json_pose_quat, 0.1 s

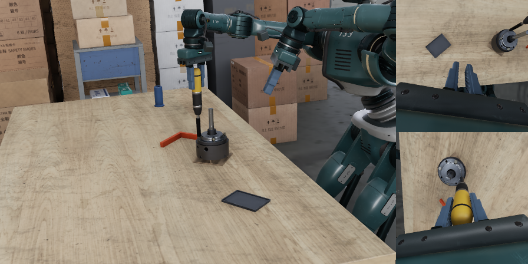R 568 -89 264, 1 0 -100, 87 50 1, 31. L 420 169 293, 42 -11 -90, -26 -96 0, 14. Base. Camera 938 1497 660, -21 -92 -32, -97 24 -6
{"right": {"position": [0.568, -0.089, 0.264], "rotation": [0.002, 0.499, 0.866, 0.003], "gripper": 0.031}, "left": {"position": [0.420, 0.169, 0.293], "rotation": [0.030, 0.966, -0.130, 0.221], "gripper": 0.014}, "base": [0.000, 0.000, 0.000]}

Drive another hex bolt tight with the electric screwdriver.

{"right": {"position": [0.568, -0.089, 0.260], "rotation": [0.000, 0.499, 0.866, 0.001], "gripper": 0.015}, "left": {"position": [0.421, 0.169, 0.292]}}
